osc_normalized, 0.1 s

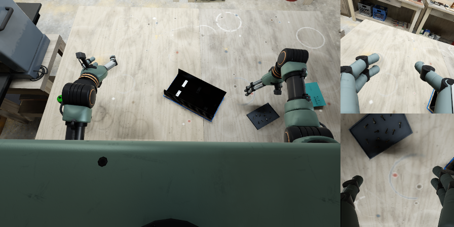R 507 -440 117, 0 -5 -100, -4 100 -5, 123, tips 0 -71 146, 12 69 146, -12 69 146. L 535 271 299, 90 3 -44, 12 -98 18, 62, tips 0 40 145, 12 -39 147, -12 -39 146. Base. Camera 108 2 830, 36 0 -93, 1 -100 0

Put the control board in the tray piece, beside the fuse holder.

[0.000, 0.000, 0.000, 0.000, 0.000, 0.000, -0.96, 0.000, 0.000, 0.000, 0.000, 0.000, 0.000, 0.000, 0.000, 0.000, 0.000, 0.000, 0.000, 0.000, 0.000, 0.000, 0.02, 0.000, 0.000, 0.000, 0.000, 0.000, 0.000, 0.000, 0.000, 0.000, 0.015, -0.185, 0.000]
